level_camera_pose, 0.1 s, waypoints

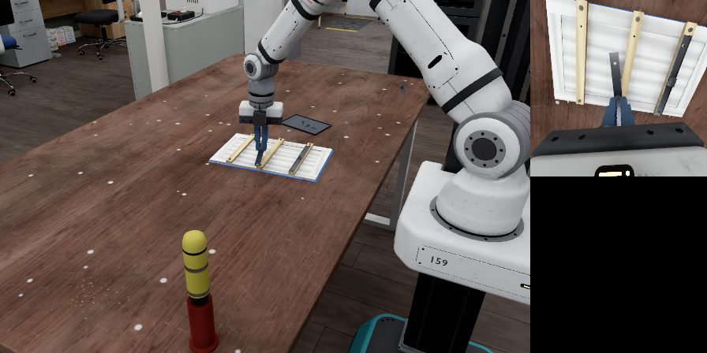R -11 544 1093, 0 100 -1, 99 0 -11, 7. Base. Camera 603, 0 51 86, 100 0 0
R497636523500600499599500489007 B500500500

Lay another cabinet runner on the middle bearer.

R503640533500600500594500465000
